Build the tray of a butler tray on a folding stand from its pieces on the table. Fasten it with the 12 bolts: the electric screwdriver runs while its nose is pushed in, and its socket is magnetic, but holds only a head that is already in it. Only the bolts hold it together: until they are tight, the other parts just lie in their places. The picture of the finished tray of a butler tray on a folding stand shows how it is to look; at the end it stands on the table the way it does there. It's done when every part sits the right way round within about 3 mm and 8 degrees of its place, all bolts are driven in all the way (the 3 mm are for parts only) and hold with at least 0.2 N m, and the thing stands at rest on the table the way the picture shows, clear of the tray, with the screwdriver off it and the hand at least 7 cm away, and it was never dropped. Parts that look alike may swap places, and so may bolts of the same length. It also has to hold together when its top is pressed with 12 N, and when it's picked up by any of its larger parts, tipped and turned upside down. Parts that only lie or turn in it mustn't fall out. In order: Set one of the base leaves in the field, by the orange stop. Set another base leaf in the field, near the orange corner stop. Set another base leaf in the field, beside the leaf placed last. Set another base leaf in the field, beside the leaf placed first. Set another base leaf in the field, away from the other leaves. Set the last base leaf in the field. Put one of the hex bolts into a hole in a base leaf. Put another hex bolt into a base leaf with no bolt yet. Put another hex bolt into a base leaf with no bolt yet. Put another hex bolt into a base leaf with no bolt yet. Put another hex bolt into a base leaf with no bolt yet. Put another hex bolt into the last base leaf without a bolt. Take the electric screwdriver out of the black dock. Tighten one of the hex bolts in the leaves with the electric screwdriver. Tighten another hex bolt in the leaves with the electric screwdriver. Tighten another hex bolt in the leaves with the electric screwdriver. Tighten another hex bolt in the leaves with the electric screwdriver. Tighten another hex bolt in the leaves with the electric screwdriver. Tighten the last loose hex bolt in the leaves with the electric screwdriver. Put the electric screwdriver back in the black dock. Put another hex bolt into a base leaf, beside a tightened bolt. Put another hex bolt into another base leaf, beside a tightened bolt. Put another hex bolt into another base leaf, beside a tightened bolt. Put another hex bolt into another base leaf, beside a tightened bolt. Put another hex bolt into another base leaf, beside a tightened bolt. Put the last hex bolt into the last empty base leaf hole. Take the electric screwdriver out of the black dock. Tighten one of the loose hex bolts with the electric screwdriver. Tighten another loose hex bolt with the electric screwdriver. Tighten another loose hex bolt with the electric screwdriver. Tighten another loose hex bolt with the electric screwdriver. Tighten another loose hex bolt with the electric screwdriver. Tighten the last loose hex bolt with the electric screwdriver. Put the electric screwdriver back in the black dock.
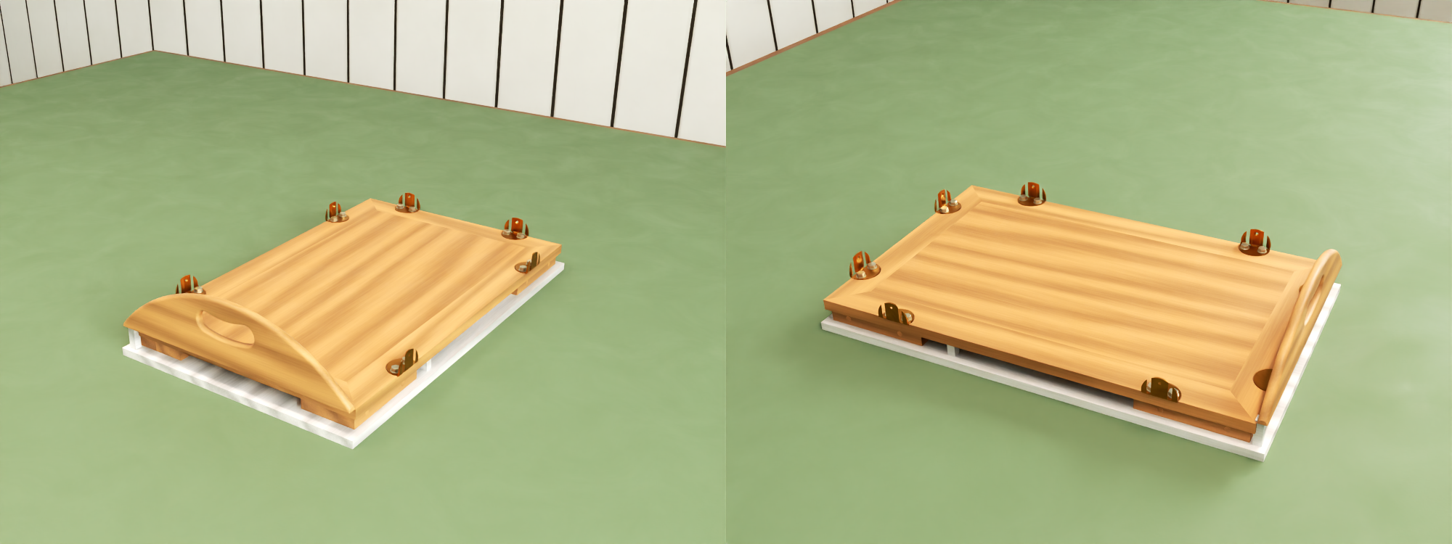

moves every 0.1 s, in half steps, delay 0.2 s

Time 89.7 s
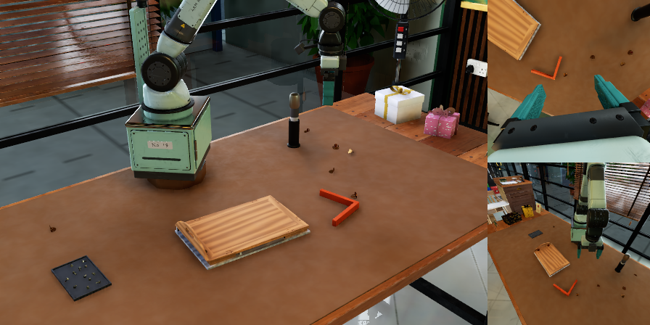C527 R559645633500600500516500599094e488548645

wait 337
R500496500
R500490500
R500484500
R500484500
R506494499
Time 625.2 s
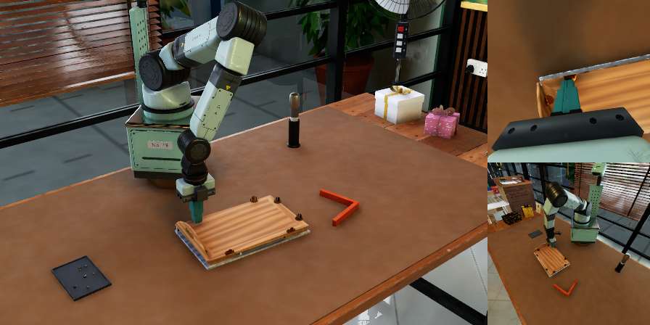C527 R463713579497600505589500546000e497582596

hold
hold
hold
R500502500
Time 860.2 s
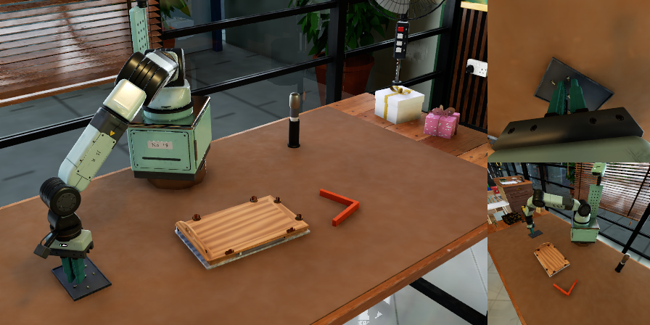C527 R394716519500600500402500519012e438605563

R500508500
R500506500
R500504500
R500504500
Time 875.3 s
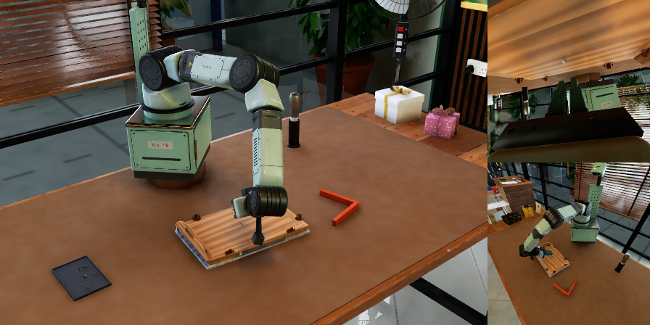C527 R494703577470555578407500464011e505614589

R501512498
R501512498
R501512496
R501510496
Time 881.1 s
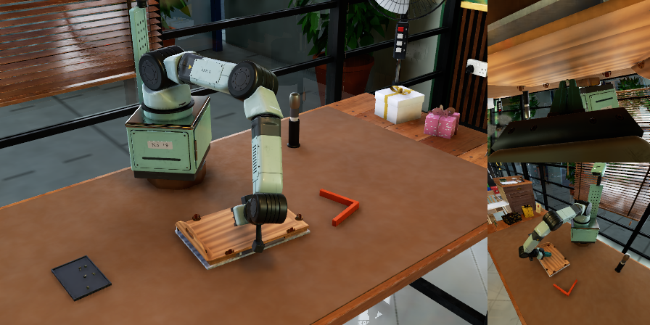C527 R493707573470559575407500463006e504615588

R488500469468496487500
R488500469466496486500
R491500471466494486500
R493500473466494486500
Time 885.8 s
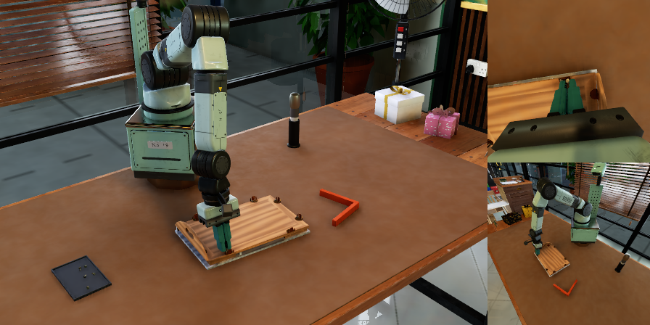C527 R483713544511599488414504450006e476579582

R500500500
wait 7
R500502500
R500504500
R500504500
R500504500
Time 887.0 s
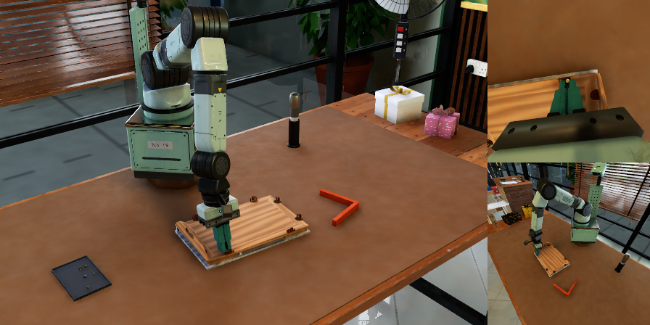C527 R484713544511599488414504450006e475580582

R500504500
R500504500
R500504500
R500506500
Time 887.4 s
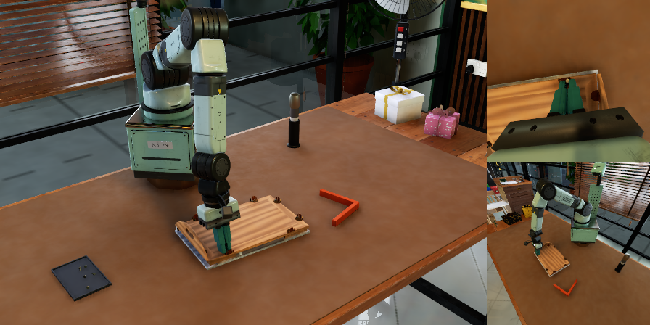C527 R484714544511599488414504450006e475580581

hold
R500504500
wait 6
Re526506509
hold
R500504500500500500515
R500504500500500500503
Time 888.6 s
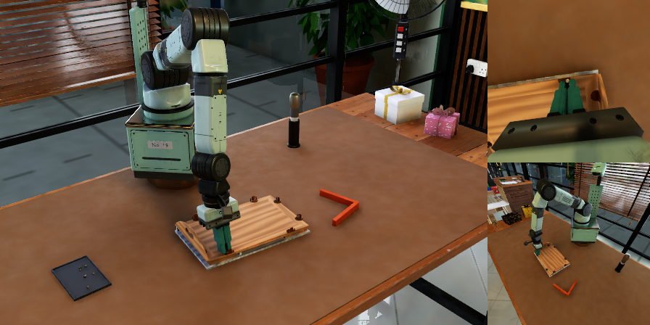C527 R484714544511599489414504450006e479581583

hold
hold
hold
hold
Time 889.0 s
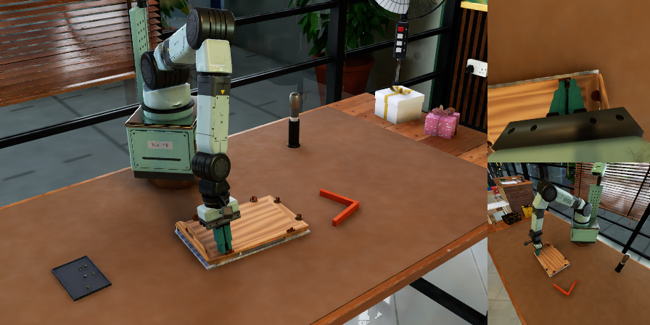C527 R484714544511599489414504450008e479581583

hold
hold
hold
hold
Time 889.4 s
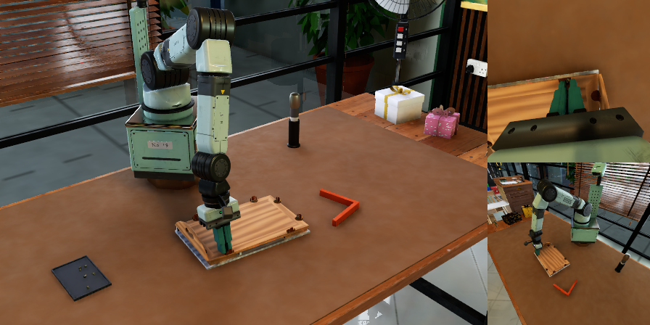C527 R484714544511599489414504450008e479581583

hold
hold
hold
hold
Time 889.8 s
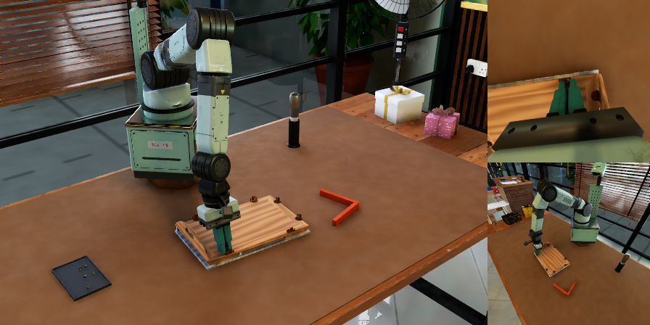C527 R484714544511599489414504450008e479581583

hold
hold
hold
hold
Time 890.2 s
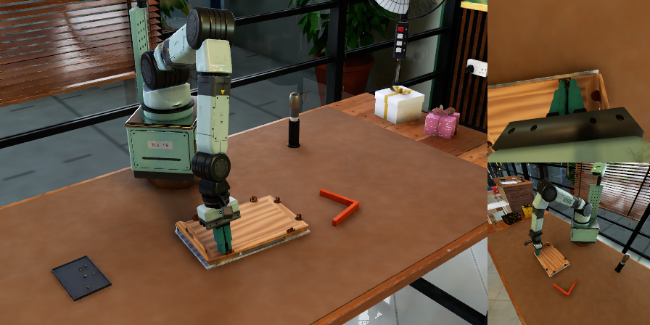C527 R484714544511599489414504450008e479581583

hold
hold
hold
hold
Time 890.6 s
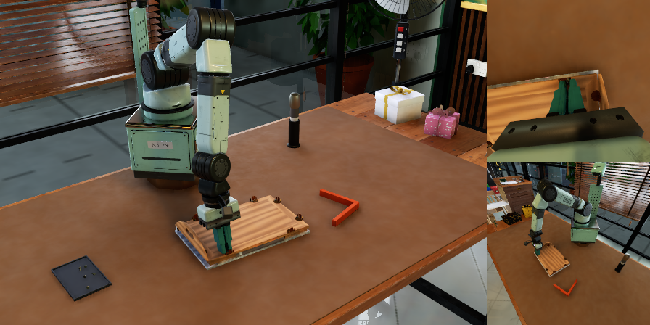C527 R484714544511599489414504450008e479581583

hold
hold
hold
hold
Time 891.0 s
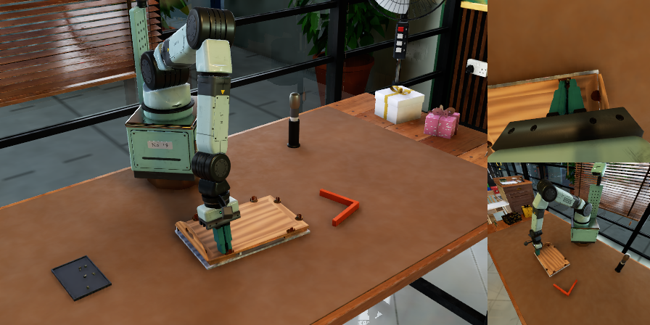C527 R484714544511599489414504450008e479581583

hold
hold
hold
R498500499502500504500
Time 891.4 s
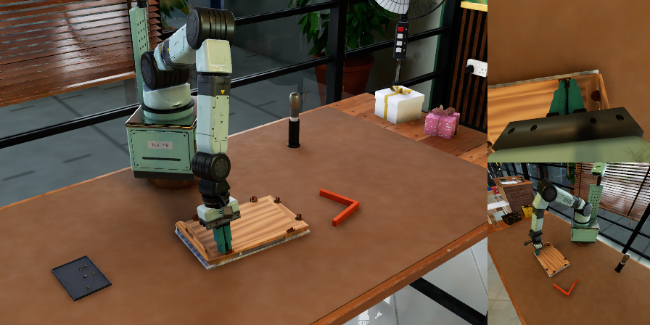C527 R484714544511599489414504450008e479581583

R498496499504500505500
R501492498505500506500
R498492499507502507500
R500494500507500507500
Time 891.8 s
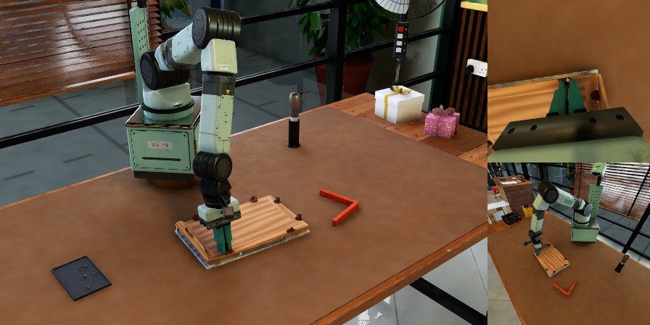C527 R483713544508599491414503450008e484582585

R499496502506500509500
R499496502
R500498500
hold
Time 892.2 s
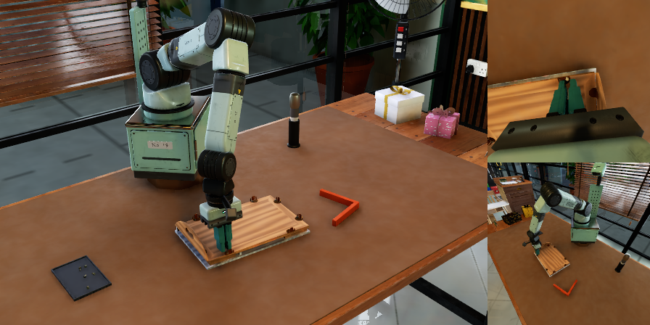C527 R483712544503600495413500450008e490584588

R500500500500500500497
hold
R500502500500500500497
hold
hold
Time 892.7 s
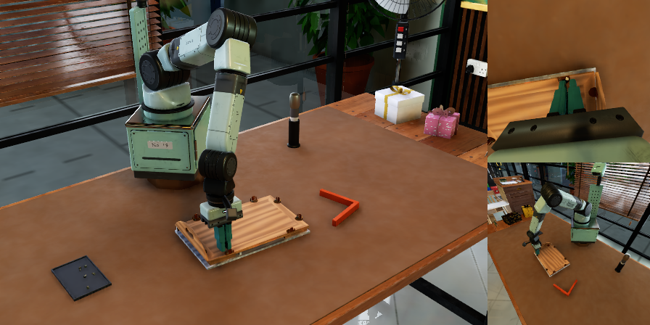C527 R483712544503600495413500450000e491584589

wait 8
R500502500
R500504500
R500504500
R500504500
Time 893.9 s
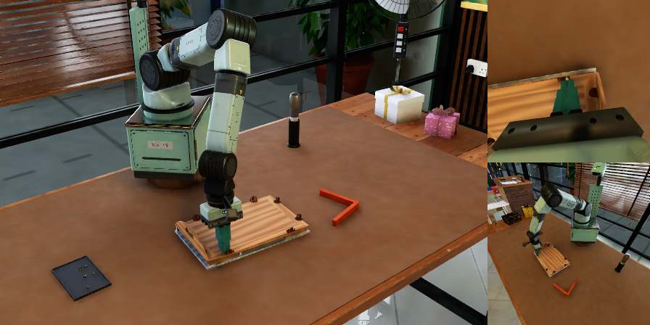C527 R483713544503600495413500450000e491585589

R500504500
R500504500
hold
hold
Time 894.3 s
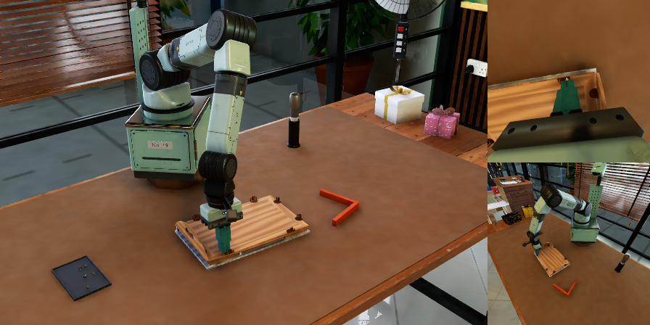C527 R483713544503600495413500450000e491585588

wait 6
Re515510506
hold
hold
hold
hold
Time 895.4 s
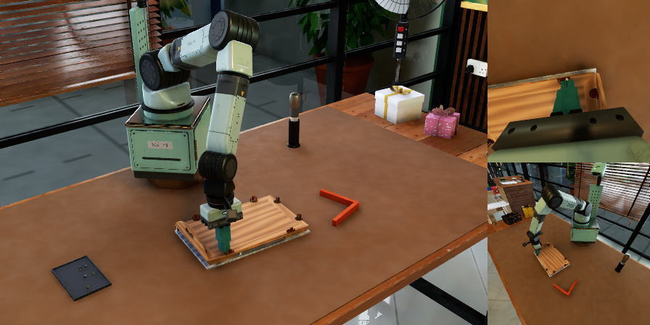C527 R483713544503600495413500450000e493586589

R497502500
hold
R497504500
R499504502
hold
R497502500
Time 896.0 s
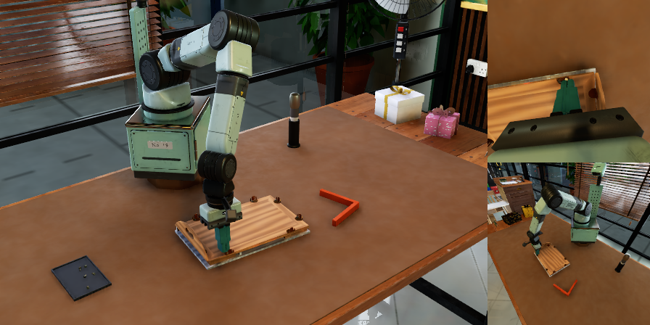C527 R483713544503600495413500450000e492586589

R496504502
hold
hold
R499502502
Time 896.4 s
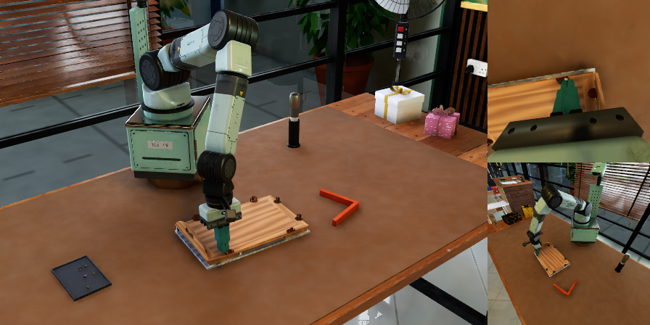C527 R482713544503600495413500450000e492586589

hold
hold
hold
hold
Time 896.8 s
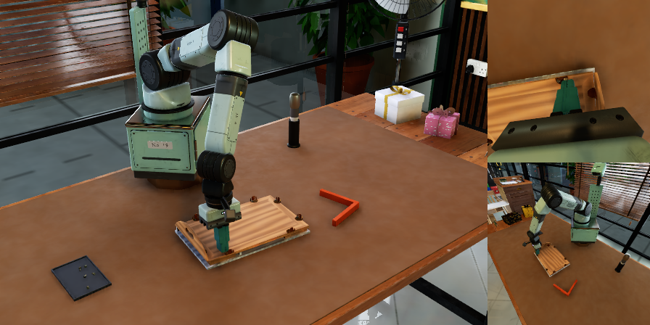C527 R482713544503600495413500450000e492586589

Re515510506
hold
hold
hold
